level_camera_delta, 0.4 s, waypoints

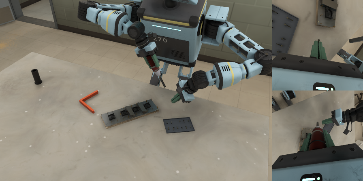R 92 674 1022, 45 87 -21, 71 -49 -51, 37. L 204 846 934, -50 84 22, -23 -37 90, 2. Base. Camera 921, 0 64 77, 100 0 0

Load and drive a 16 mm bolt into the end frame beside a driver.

R500499500500500500490 L500492537474549542498 B500500500
